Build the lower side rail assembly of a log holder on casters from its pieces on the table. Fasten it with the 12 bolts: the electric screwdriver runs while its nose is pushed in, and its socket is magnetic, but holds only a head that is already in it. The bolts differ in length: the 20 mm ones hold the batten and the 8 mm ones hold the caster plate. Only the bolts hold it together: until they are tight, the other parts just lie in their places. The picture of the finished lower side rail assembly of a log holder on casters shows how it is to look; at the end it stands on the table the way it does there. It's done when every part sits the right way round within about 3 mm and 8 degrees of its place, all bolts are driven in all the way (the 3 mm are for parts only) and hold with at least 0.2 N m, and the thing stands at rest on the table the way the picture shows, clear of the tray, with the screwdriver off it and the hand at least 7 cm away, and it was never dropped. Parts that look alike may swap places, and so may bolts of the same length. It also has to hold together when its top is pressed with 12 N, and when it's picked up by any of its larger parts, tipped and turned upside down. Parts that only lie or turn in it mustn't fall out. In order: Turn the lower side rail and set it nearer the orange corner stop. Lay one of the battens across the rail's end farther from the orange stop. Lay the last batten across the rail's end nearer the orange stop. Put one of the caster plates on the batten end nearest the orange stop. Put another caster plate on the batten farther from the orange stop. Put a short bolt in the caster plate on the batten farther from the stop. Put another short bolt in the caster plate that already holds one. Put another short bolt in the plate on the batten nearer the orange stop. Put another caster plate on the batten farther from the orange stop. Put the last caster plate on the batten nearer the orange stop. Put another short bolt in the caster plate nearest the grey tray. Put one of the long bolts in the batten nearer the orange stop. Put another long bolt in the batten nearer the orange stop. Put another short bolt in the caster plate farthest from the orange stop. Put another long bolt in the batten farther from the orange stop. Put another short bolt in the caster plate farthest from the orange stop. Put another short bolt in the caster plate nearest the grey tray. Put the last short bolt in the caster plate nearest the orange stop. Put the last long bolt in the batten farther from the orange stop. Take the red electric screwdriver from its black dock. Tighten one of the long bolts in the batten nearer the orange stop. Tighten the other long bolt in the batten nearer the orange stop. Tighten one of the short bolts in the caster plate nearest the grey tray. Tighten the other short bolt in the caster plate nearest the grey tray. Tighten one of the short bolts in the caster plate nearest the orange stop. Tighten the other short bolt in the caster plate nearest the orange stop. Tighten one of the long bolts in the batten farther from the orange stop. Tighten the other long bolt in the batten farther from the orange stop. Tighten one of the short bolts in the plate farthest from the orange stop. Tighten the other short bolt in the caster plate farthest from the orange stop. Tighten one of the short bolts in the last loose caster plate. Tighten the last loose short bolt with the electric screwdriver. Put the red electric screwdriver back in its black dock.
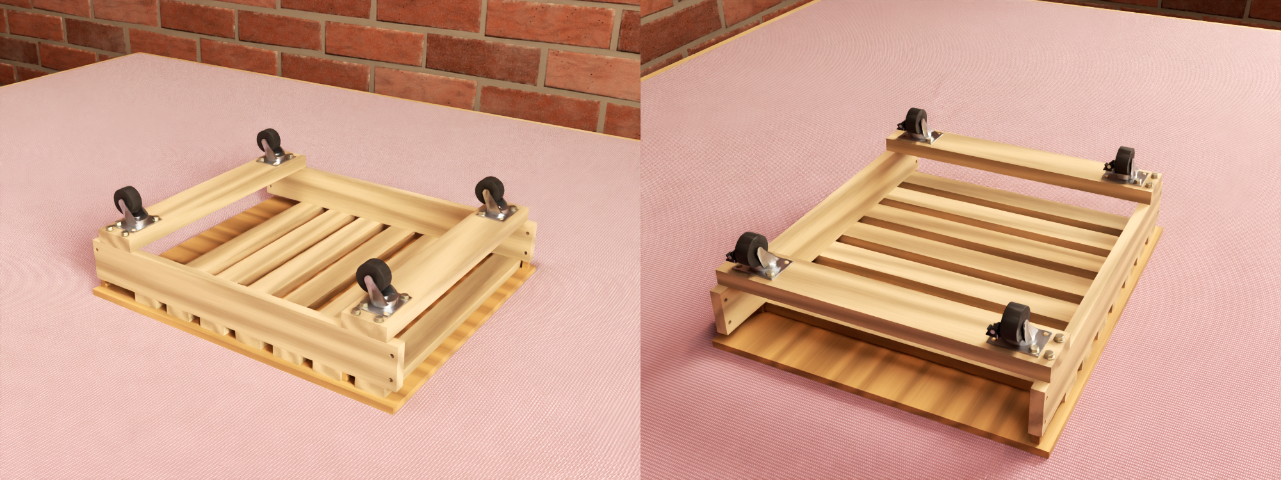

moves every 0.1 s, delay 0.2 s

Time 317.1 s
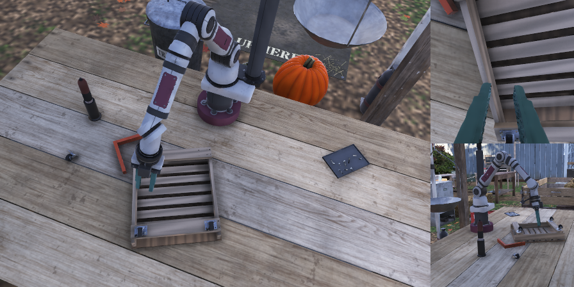C556 R460722358484598487597513481028

R452508527507509501500
R452508526507508501500
R452509525507508501505
R452509524507509501500
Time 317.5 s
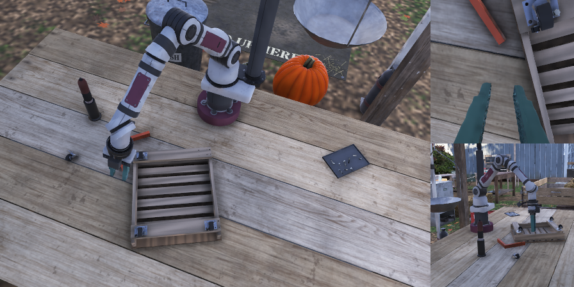C556 R439725369482598499594517470028

R452509525507509501500
R453510526506508500497
R456510525505507500500
R459510522505507500500
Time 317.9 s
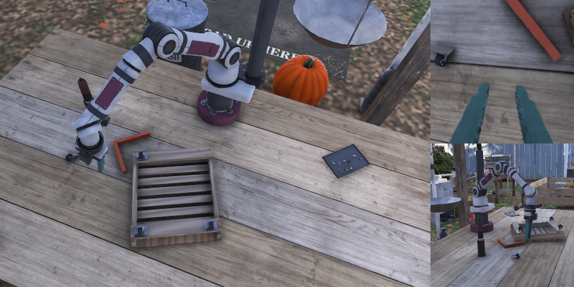C556 R418729379483598511590520461033

R464508519505506500507
R472507515504505500500
R480505510502504501500
R488504506501502501500
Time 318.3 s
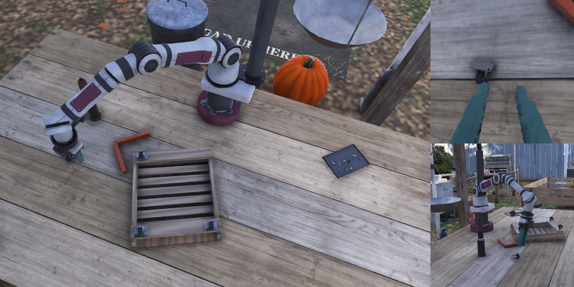C556 R400732389487597520586522453033

R493503503
hold
hold
hold
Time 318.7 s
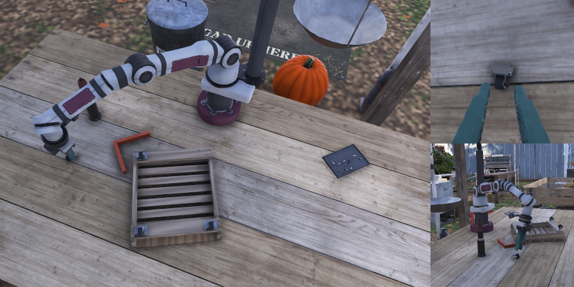C556 R394734392487596523584523450030

hold
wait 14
R500502500
R499506501
R499511502501501500500
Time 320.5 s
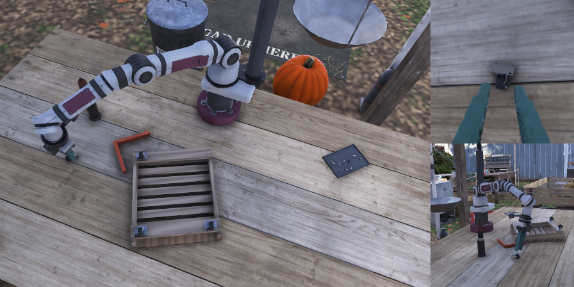C556 R394734392487596523584523451030

R498516503
R498517503500500500500
R498513502
R499508502
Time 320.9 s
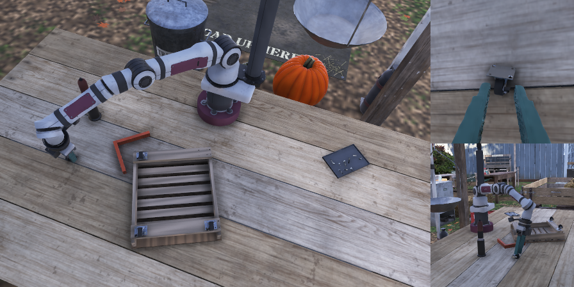C556 R393740393487596524583524450030

hold
R499500500
hold
R500500500500500500470
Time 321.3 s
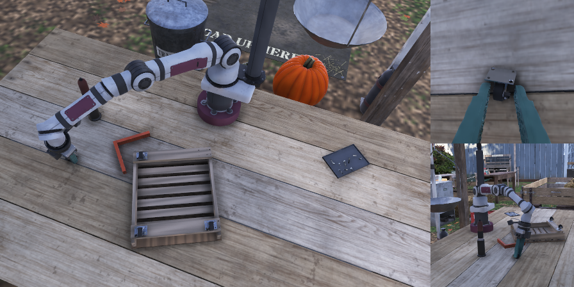C556 R393743393487596524583523450030

hold
hold
hold
hold
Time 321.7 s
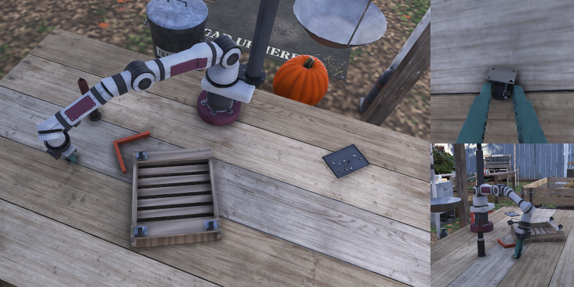C556 R393743393487596523583524450020

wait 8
R500497499
R500495499
R501493500500498500500
R502491502500496500500
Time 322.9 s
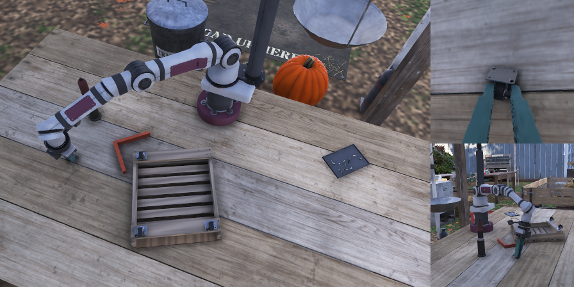C556 R393742393487596524583524450019

R505490503500492500500
R508491504500488499500
R512495505500482499500
R515498506500478499500
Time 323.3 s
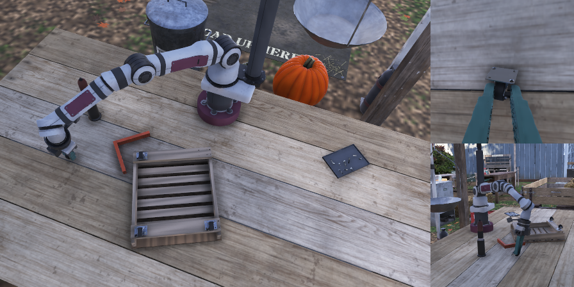C556 R394739394485596522587524456019

R516501506500478500500
R515505506501480500500
R511508506501484499500
R507509504501489499500
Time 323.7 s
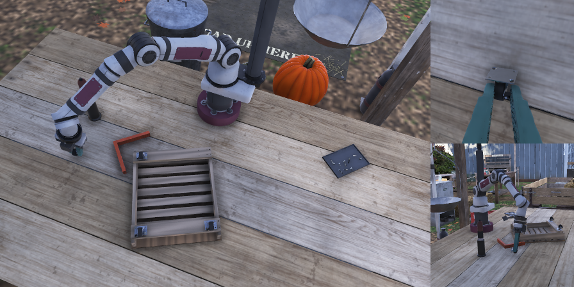C556 R399738396479596517596524484019

R504509502500494500500
R502507501500498500500
R501505500
hold
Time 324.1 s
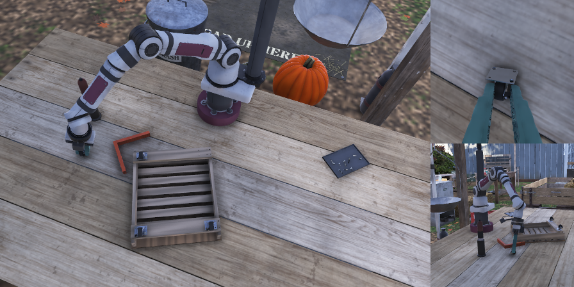C556 R403742398476596513597524502019

hold
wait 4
R500501500500500500514
R500501500500500500511
hold
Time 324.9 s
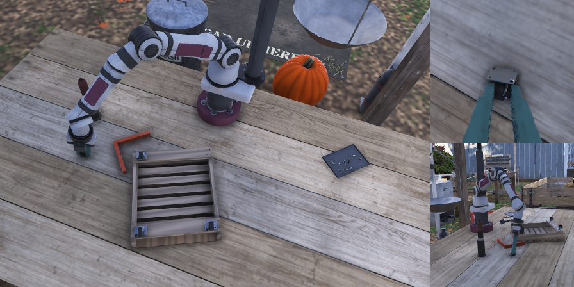C556 R403743398476596514597524502019

hold
hold
hold
hold
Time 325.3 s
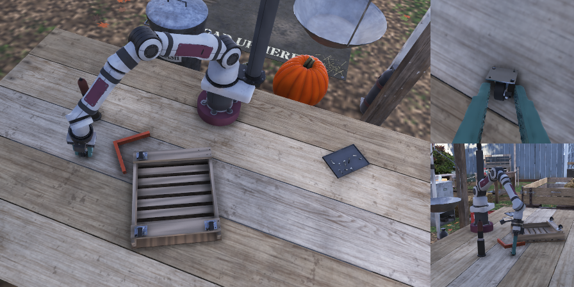C556 R403743398476596514597524502030

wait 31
R500499500
R500498500
R501496499
R502494499
R502492499
R502491498500501500500
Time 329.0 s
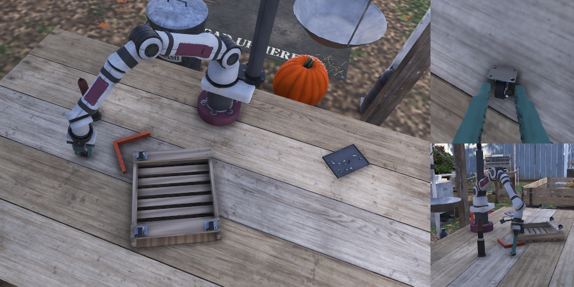C556 R403742398476596514597524502030

R502490497499504501500
R502492497498509502500
R501493497498513503500
R500494496497519504500
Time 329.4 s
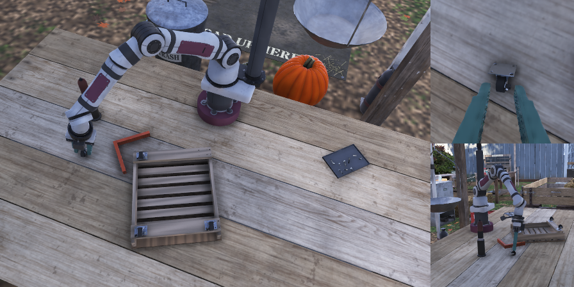C556 R404738397476596514597525497030

R500494496496526506500
R499495496495530508500
R499495497495531509500
R499497498495531509500
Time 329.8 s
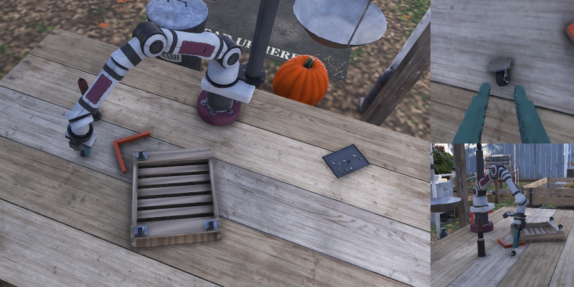C556 R404735395474595517588531465030

R498498499495532509500
R499499500494532509500
R500499500494532510500
R500499500495532510500
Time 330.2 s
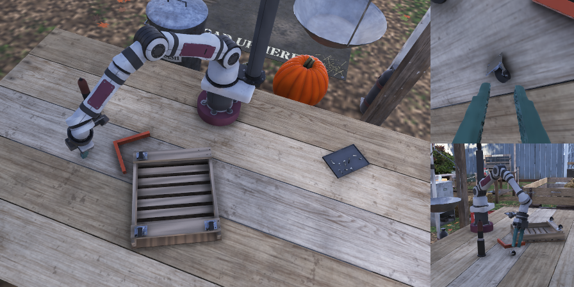C556 R404734394471593522557536426030

R499500500495532510500
R500500500494532510500
R501500500494532509500
R500500499494532509500
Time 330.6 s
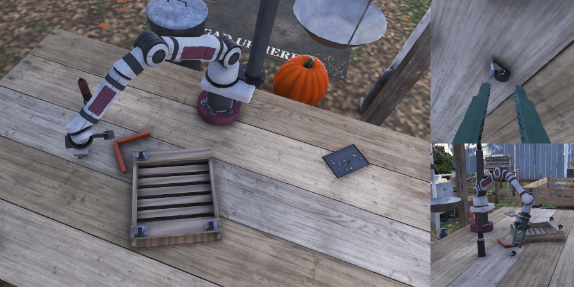C556 R404734394469591529509533406030

R500500499494531510500
R500499499494531510500
R500499499494531510500
R500500500494531511500
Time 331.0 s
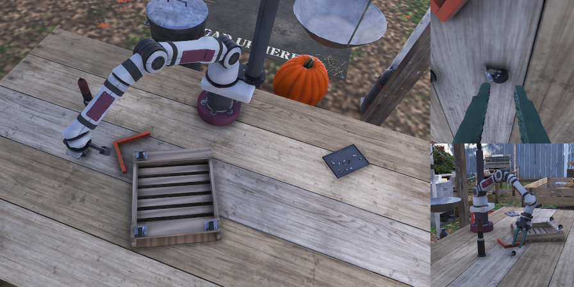C556 R404733394472590534460522411030

R500500500494531511500
R501500500495531512500
R502501500495531512500
R502502501495530513500
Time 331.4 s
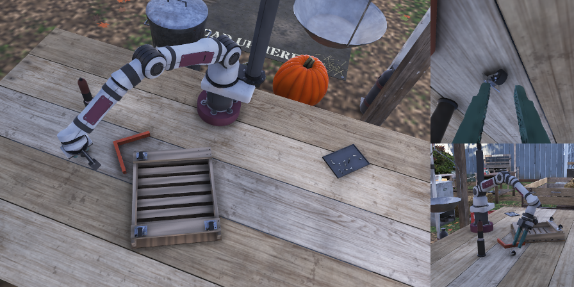C556 R404733394476589539421505439030

R501502501496529513500
R501503501497524511500
R501503501498519509500
R501502501499514507500
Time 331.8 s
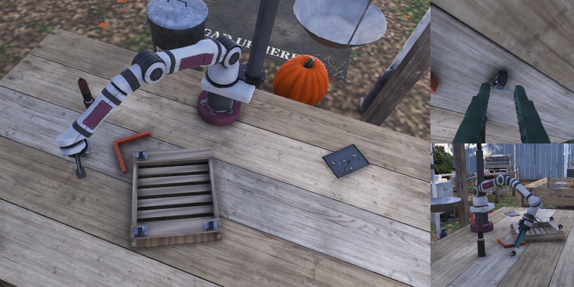C556 R405734394478588543403485479030

R501502501499509505500
hold
hold
hold
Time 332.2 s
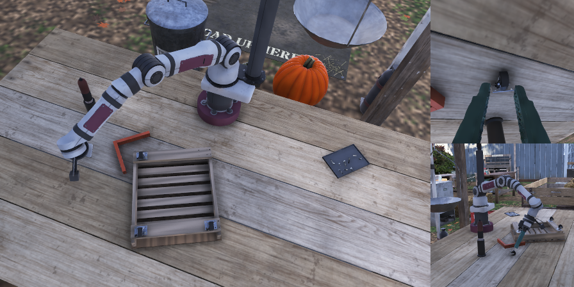C556 R405735395478586545403476498030

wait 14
R499503501
R499506503
R498510506
R497514509
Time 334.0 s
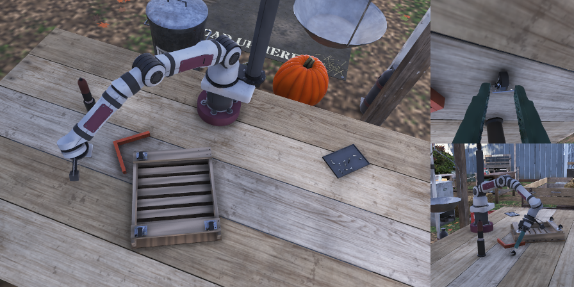C556 R405736395478586545403476498030

R497514508
R498510505
R499506503
hold
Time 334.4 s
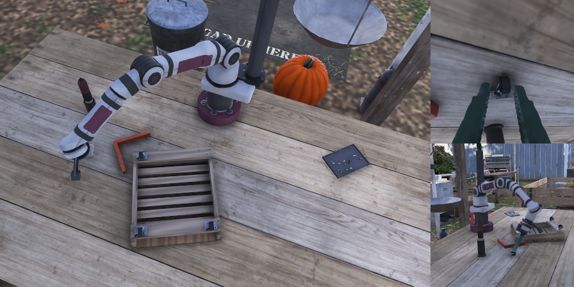C556 R404741398478586545403476498030

hold
R500500500500500500470
hold
hold
